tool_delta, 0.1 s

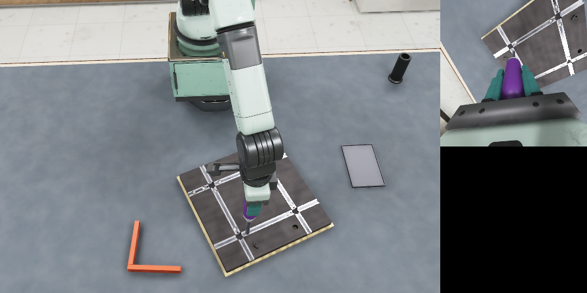R 74 887 479, 0 100 0, -9 0 100, 34. Camera 1071, 0 81 58, 100 0 0

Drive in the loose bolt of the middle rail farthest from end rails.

R500500504500500500490
